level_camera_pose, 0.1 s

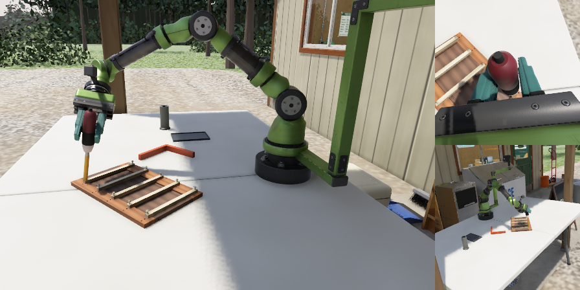R -314 229 714, 4 63 -78, -95 -21 -22, 35. Camera 382, 1 33 94, 100 -2 0
R422557429504563422405479478035

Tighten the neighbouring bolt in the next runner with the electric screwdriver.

R426558427498566425408470476025
